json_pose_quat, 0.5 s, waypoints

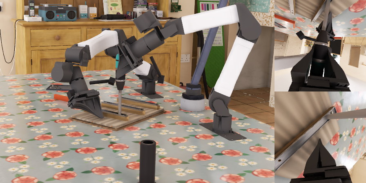R 421 70 29, -17 57 -81, -13 80 59, 0. L 359 96 178, 64 -54 -55, 64 77 0, 35. Camera 938 1542 473, -40 -89 -22, -92 40 2
{"right": {"position": [0.421, 0.070, 0.029], "rotation": [0.062, 0.090, -0.946, -0.305], "gripper": 0.000}, "left": {"position": [0.359, 0.096, 0.178], "rotation": [0.445, 0.300, 0.828, -0.163], "gripper": 0.035}}

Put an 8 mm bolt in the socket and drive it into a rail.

{"right": {"position": [0.420, 0.071, 0.029], "rotation": [0.064, 0.090, -0.946, -0.306]}, "left": {"position": [0.357, 0.098, 0.180], "rotation": [0.445, 0.300, 0.828, -0.165], "gripper": 0.025}}
